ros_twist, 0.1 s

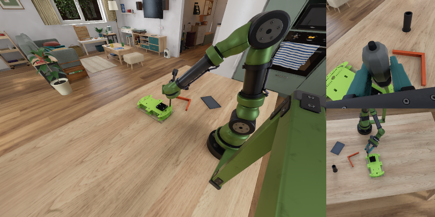R 395 -21 188, 54 -67 -50, -78 -63 1, 36. Camera 37 439 553, 50 -54 -67, -73 -68 0

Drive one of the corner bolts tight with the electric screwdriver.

twist: {linear: {x: 0.002, y: -0.008, z: -0.003}, angular: {x: 0.00, y: 0.00, z: 0.00}}
gripper: {position: 0.000}
